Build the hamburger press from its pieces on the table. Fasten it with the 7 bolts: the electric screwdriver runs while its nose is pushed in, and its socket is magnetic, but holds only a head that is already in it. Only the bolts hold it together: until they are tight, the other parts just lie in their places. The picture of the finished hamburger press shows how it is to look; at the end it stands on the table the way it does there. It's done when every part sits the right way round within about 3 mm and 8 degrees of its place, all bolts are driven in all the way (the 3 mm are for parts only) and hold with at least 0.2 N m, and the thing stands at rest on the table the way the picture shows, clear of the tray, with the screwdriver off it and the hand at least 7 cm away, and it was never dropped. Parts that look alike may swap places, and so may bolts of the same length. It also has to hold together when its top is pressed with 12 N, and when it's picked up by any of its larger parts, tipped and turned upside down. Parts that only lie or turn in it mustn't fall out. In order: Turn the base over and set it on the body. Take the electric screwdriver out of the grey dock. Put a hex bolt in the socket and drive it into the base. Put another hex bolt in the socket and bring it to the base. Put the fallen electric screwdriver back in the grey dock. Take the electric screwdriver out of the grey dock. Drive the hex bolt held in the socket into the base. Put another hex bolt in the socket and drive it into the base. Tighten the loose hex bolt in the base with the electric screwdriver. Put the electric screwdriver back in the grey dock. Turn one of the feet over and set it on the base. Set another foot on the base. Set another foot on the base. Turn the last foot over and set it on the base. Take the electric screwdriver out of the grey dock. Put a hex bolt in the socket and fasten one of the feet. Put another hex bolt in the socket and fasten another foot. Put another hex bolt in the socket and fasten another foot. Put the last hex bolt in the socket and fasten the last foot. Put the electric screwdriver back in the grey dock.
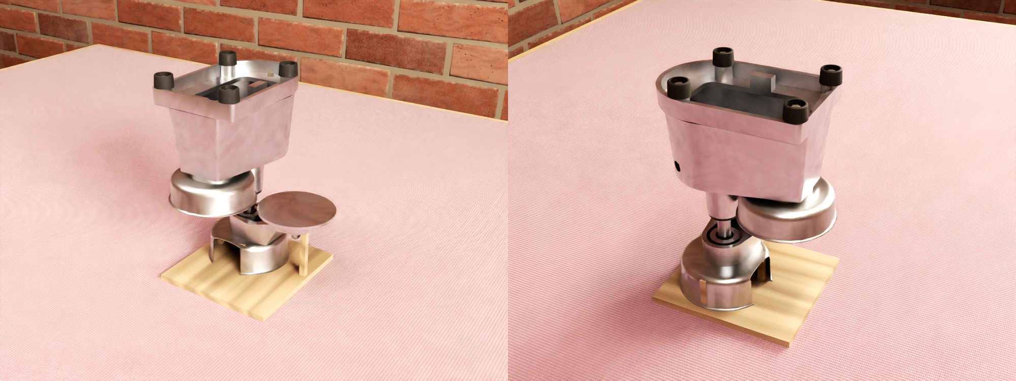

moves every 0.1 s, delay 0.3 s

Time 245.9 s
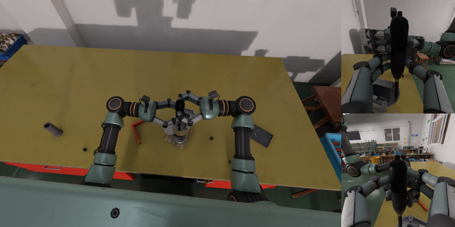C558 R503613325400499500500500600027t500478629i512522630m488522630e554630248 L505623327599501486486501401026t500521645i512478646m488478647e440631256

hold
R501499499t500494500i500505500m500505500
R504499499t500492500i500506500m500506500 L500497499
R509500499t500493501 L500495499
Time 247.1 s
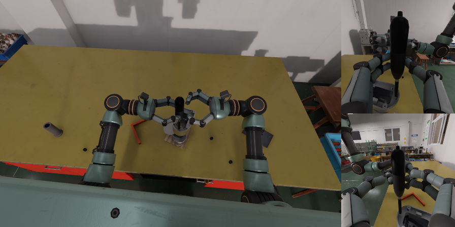C558 R514613325400499500500500600048t500467630i512532631m488532631e565630248 L505618326599501486486501401026t500521645i512478646m488478647e439631256

hold
L500498499
hold
hold
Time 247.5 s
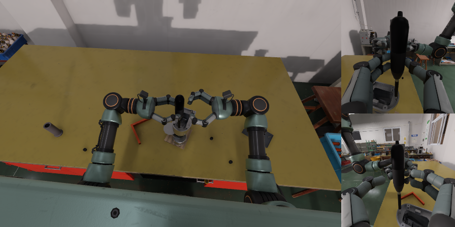C558 R515613325400499500500499600048t500467630i512532631m488532631e566630248 L505617326599501486486501401026t500521645i512478646m488478647e439631256

hold
hold
hold
hold
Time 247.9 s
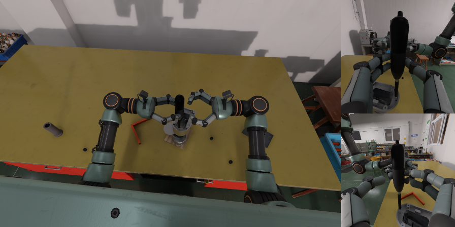C558 R514613325400499500500499600048t500467630i512532631m488532631e566630248 L505616327599501486486501401026t500521645i512478646m488478647e439631256

hold
hold
hold
hold
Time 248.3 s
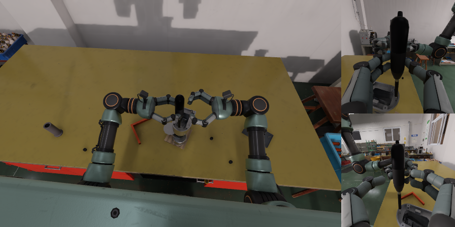C558 R514613325400499500500499600048t500467630i512532631m488532631e566630248 L505616327599501486486501401026t500521645i512478646m488478647e439631256

hold
hold
hold
hold
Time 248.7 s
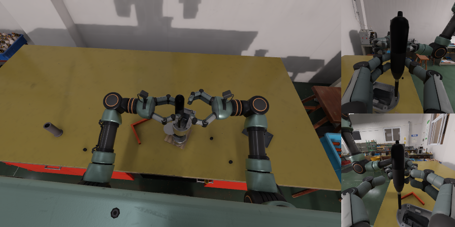C558 R514613325400499500500499600048t500467630i512532631m488532631e566630248 L505616327599501486486501401026t500521645i512478646m488478647e439631256

hold
hold
Lt500477490
Lm500521492
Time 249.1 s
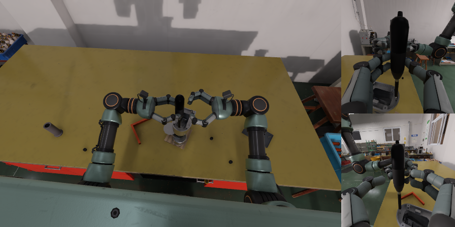C558 R514613325400499500500499600048t500467630i512532631m488532631e566630248 L505616327599501486486501401026t500521645i512478646m488478647e439631256

hold
hold
hold
hold
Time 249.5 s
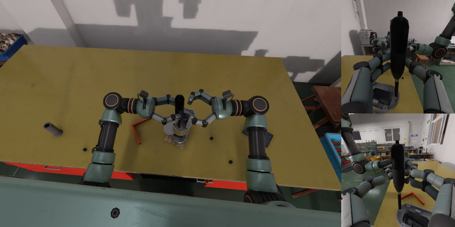C558 R514613325400499500500499600048t500467630i512532631m488532631e566630248 L505616327599501486486501401026t500521645i512478646m488478647e439631256

hold
hold
hold
hold
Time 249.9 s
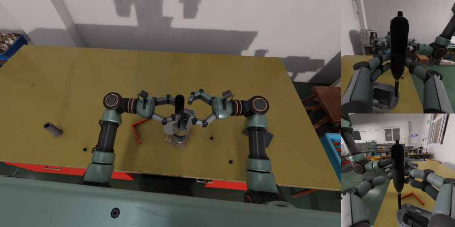C558 R514613325400499500500499600048t500467630i512532631m488532631e566630248 L505616327599501486486501401026t500521645i512478646m488478647e439631256

hold
hold
hold
hold
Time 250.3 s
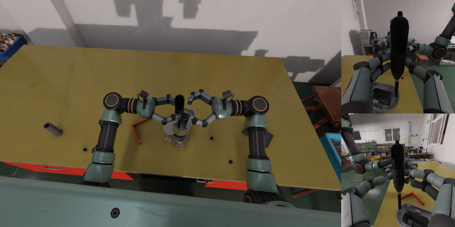C558 R514613325400499500500499600048t500467630i512532631m488532631e566630248 L505616327599501486486501401026t500521645i512478646m488478647e439631256

hold
hold
hold
hold
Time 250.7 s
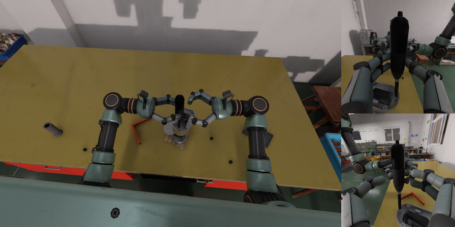C558 R514613325400499500500499600048t500467630i512532631m488532631e566630248 L505616327599501486486501401026t500521645i512478646m488478647e439631256

hold
hold
hold
hold
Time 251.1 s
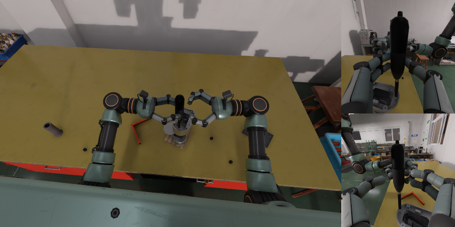C558 R514613325400499500500499600048t500467630i512532631m488532631e566630248 L505616327599501486486501401026t500521645i512478646m488478647e439631256

hold
hold
R501499499
R505499499
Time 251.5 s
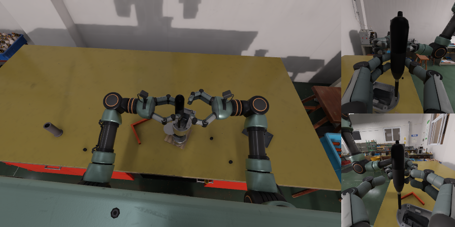C558 R514613325400499500500499600048t500467630i512532631m488532631e566630248 L505616327599501486486501401026t500521645i512478646m488478647e439631256

R511500499500501499500
R516503498500501497500
R518506498499501495500
R518511498499502491500
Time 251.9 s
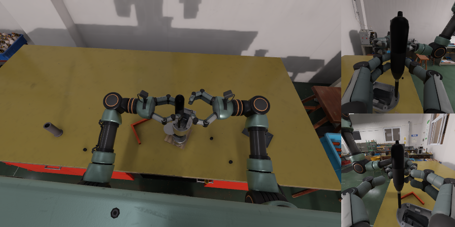C558 R517613325400500501501500600048t500467630i512532631m488532631e569629248 L505616327599501486486501401026t500521645i512478646m488478647e440631256

R515515497499504487500
R510520496499505484500
R506523496499505481500
R502524496498505480500
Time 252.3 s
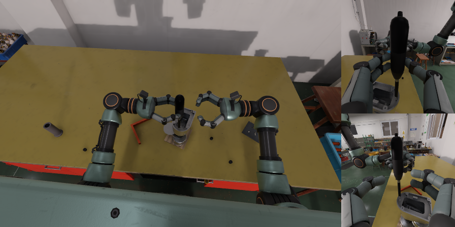C558 R524618325401512504504501600048t500467630i512532631m488532631e576628246 L505617327599501486486501401026t500521645i512478646m488478647e439631256

R498524497498505480500
R495525497498505480500
R494524497499505481500
R494522498499504483500
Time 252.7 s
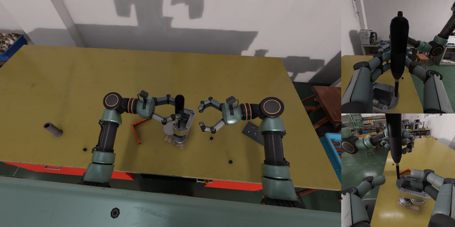C558 R525629324408538510511501599048t500467630i512532631m488532631e575629243 L505616327599501486486501401026t500521645i512478646m488478647e439631257

R495518498499504485500
R497513499499503489500
R498507499499502493500
hold
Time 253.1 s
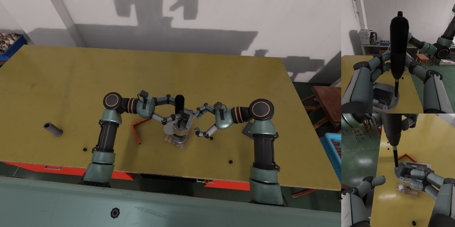C558 R523639324421559514518500598048t500467630i512532631m488532631e564631242 L505616327599501486486501401026t500521645i512478646m488478647e439631257

hold
hold
hold
hold
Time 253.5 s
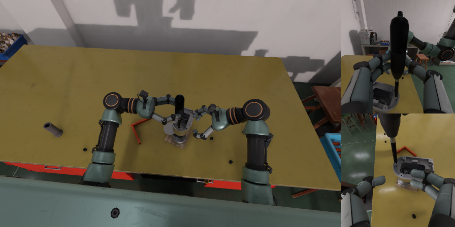C558 R523642324425564515520500598048t500467630i512532631m488532631e560631242 L505616327599501486486501401026t500521645i512478646m488478647e439631257

hold
hold
hold
hold
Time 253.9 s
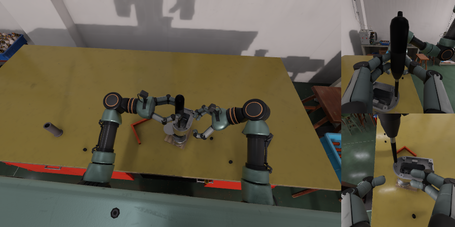C558 R523642324425564515520500598048t500467630i512532631m488532631e560631242 L505616327599501486486501401026t500521645i512478646m488478647e439631257

hold
hold
hold
hold
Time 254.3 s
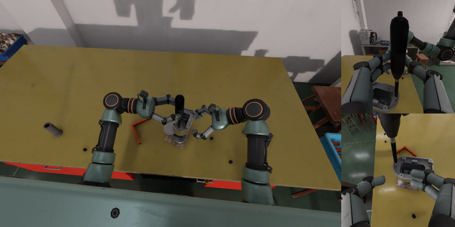C558 R523642324425564515520500598048t500467630i512532631m488532631e560631242 L505616327599501486486501401026t500521645i512478646m488478647e439631257

hold
hold
hold
hold
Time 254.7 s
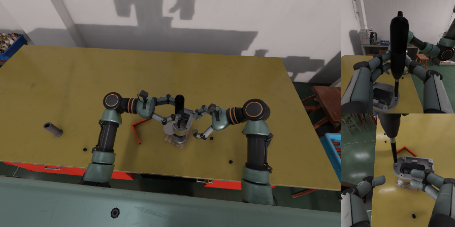C558 R523642324425564515520500598048t500467630i512532631m488532631e560631242 L505616327599501486486501401026t500521645i512478646m488478647e439631257

hold
hold
hold
hold
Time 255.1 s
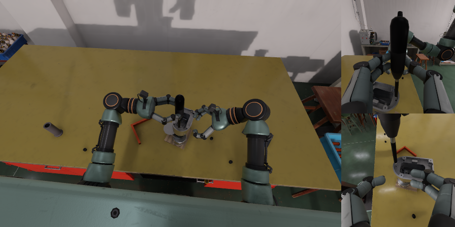C558 R523642324425564515520500598048t500467630i512532631m488532631e560631242 L505616327599501486486501401026t500521645i512478646m488478647e439631257

hold
hold
hold
hold
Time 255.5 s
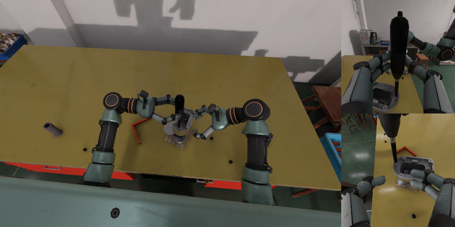C558 R523642324425564515520500598048t500467630i512532631m488532631e560631242 L505616327599501486486501401026t500521645i512478646m488478647e439631257

hold
hold
hold
hold
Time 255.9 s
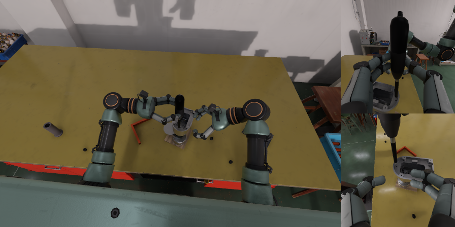C558 R523642324425564515520500598048t500467630i512532631m488532631e560631242 L505616327599501486486501401026t500521645i512478646m488478647e439631257

hold
hold
hold
hold
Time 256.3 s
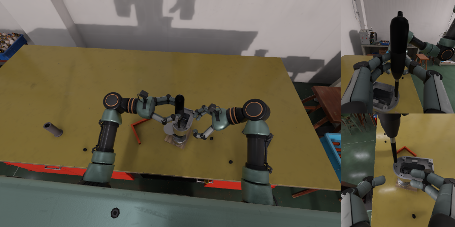C558 R523642324425564515520500598048t500467630i512532631m488532631e560631242 L505616327599501486486501401026t500521645i512478646m488478647e439631257

hold
hold
hold
hold
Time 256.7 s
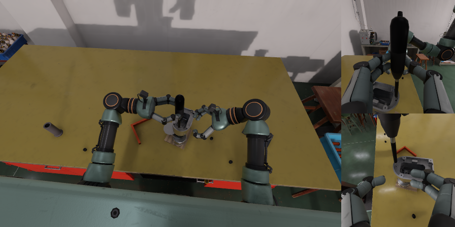C558 R523642324425564515520500598048t500467630i512532631m488532631e560631242 L505616327599501486486501401026t500521645i512478646m488478647e439631257

hold
hold
hold
L500495499
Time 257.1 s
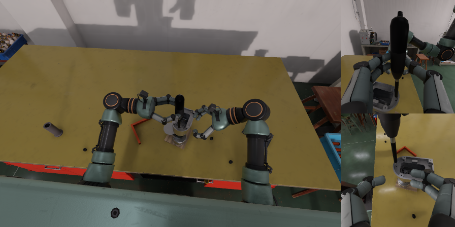C558 R523642324425564515520500598048t500467630i512532631m488532631e560631242 L505616327599501486486501401026t500521645i512478646m488478647e439631257

L500491499
L500485499
L500480498
L500474498
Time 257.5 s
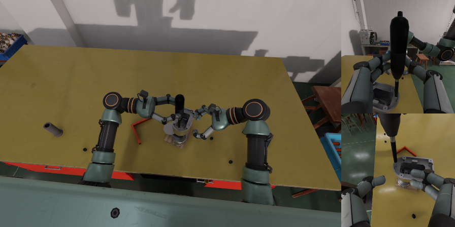C558 R523642324425564515520500598048t500467630i512532631m488532631e560631242 L505615327599501486486501401026t500521645i512478646m488478647e439631257

L499471499
L499471499
L500474498
L501481498
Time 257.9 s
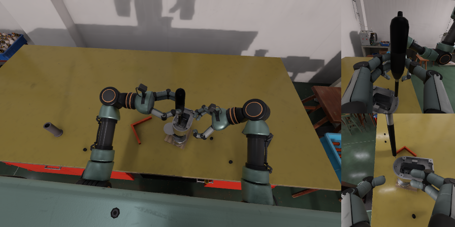C558 R523642324424564515520500598048t500467630i512532631m488532631e560631242 L505606327599501486486501401026t500521645i512478646m488478647e439630259

L501487499
L500492499
hold
hold
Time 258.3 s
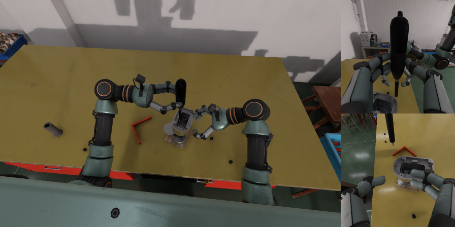C558 R523642324425564515520500598048t500467630i512532631m488532631e560631242 L505598326599501486486501401026t500521645i512478646m488478647e440630262

hold
hold
hold
L500499499
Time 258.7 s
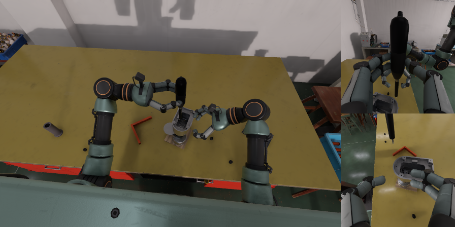C558 R523642324425564515520500598048t500467630i512532631m488532631e560631242 L505597327599501486486501401026t500521645i512478646m488478647e440630262

hold
hold
hold
hold
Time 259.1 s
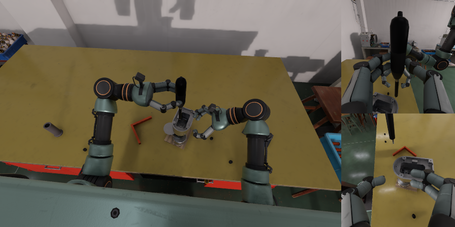C558 R523642324425564515520500598048t500467630i512532631m488532631e560631242 L505597327599501486486501401026t500521645i512478646m488478647e440630262

hold
hold
hold
hold
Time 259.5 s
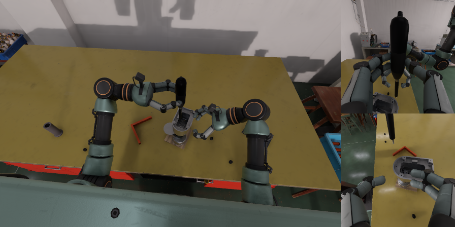C558 R523642324425564515520500598048t500467630i512532631m488532631e560631242 L505597327599501486486501401026t500521645i512478646m488478647e440630262

hold
hold
hold
hold
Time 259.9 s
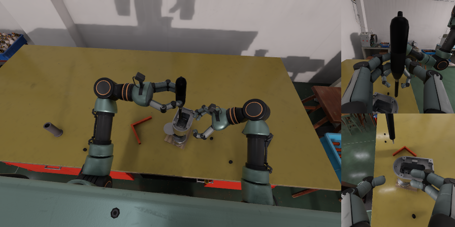C558 R523642324425564515520500598048t500467630i512532631m488532631e560631242 L505597327599501486486501401026t500521645i512478646m488478647e440630262

hold
hold
hold
hold
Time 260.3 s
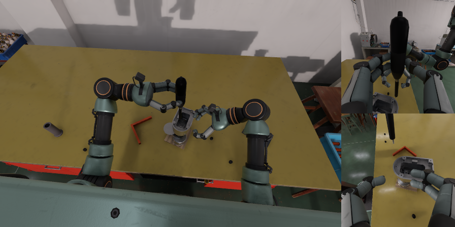C558 R523642324425564515520500598048t500467630i512532631m488532631e560631242 L505597327599501486486501401026t500521645i512478646m488478647e440630262

hold
hold
hold
hold
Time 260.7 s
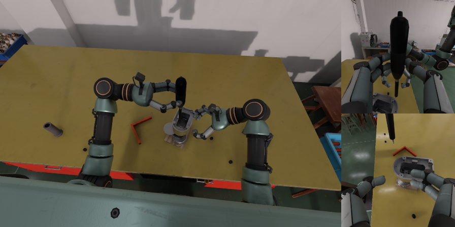C558 R523642324425564515520500598048t500467630i512532631m488532631e560631242 L505597327599501486486501401026t500521645i512478646m488478647e440630262

hold
hold
hold
hold
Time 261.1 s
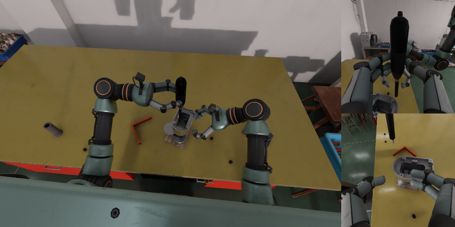C558 R523642324425564515520500598048t500467630i512532631m488532631e560631242 L505597327599501486486501401026t500521645i512478646m488478647e440630262

Lt500477491
hold
hold
hold
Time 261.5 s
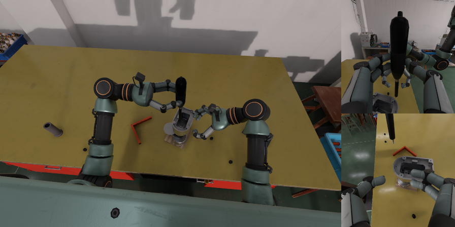C558 R523642324425564515520500598048t500467630i512532631m488532631e560631242 L505597327599501486486501401026t500521645i512478646m488478647e440630262

Lt500476490
hold
hold
hold
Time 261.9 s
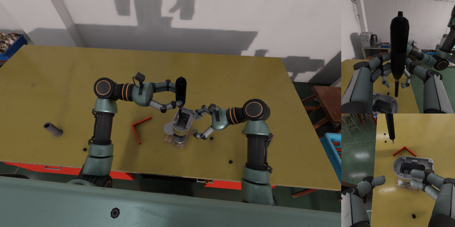C558 R523642324425564515520500598048t500467630i512532631m488532631e560631242 L505597327599501486486501401026t500522645i512478646m488479646e440630262

hold
hold
hold
hold
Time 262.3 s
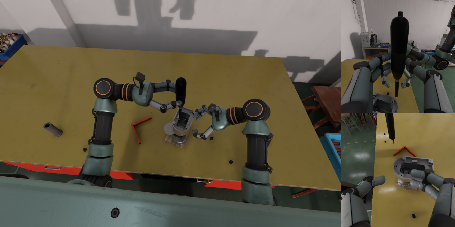C558 R523642324425564515520500598048t500467630i512532631m488532631e560631242 L505597327599501486486501401026t500522645i512478646m488479646e440630262

hold
hold
hold
hold
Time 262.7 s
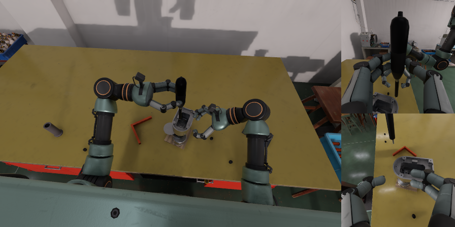C558 R523642324425564515520500598048t500467630i512532631m488532631e560631242 L505597327599501486486501401026t500522645i512478646m488479646e440630262

hold
hold
hold
hold
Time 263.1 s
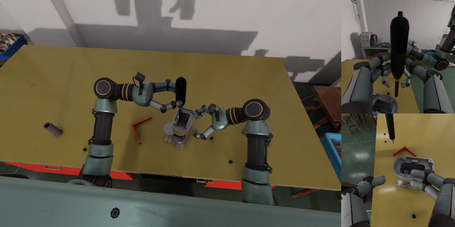C558 R523642324425564515520500598048t500467630i512532631m488532631e560631242 L505597327599501486486501401026t500522645i512478646m488479646e440630262

hold
Lm500520493
hold
hold
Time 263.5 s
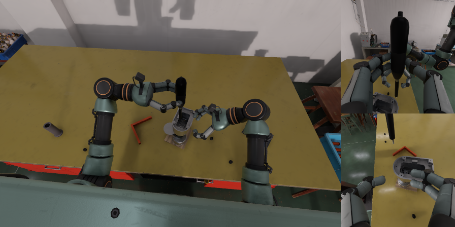C558 R523642324425564515520500598048t500467630i512532631m488532631e560631242 L505597327599501486486501401026t500522645i512478646m488479646e440630262

hold
hold
hold
hold
